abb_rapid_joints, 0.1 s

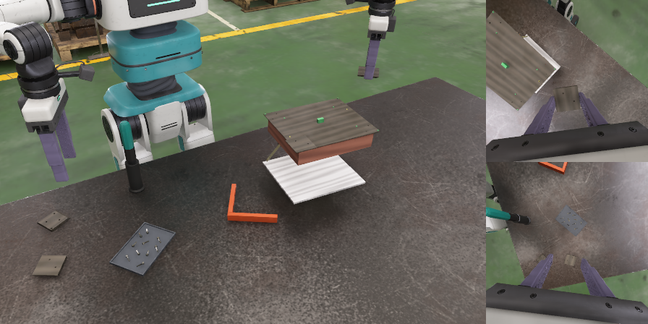R joints 103 61 -98 83 -84 95 -42, 500 -408 272, 0 0 -100, 90 -43 0, 70. L joints 109 57 -110 68 -79 91 -129, 525 463 275, 0 0 -100, -66 75 0, 58. Torso joints 404. Base. Camera 1302 -488 802, -67 44 -59, 55 84 0
T_ROB_R: MoveAbsJ [103.0,60.7,-97.5,83.0,-84.2,94.6,-42.2], vmax, fine, tool0;
T_ROB_R: g_MoveTo 70.3;
T_ROB_L: MoveAbsJ [109.4,57.1,-109.5,68.0,-79.4,91.0,-129.3], vmax, fine, tool0;
T_ROB_L: g_MoveTo 58.2;
Set_torso [404.3];
Set_base [0.0,0.0,0.0];

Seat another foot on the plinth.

T_ROB_R: MoveAbsJ [102.6,58.4,-97.3,81.4,-84.0,94.4,-43.0], vmax, fine, tool0;
T_ROB_L: MoveAbsJ [109.9,59.3,-109.6,68.9,-79.6,91.6,-129.0], vmax, fine, tool0;
T_ROB_L: g_MoveTo 48.7;
Set_base [0.0,0.0,-3.0];
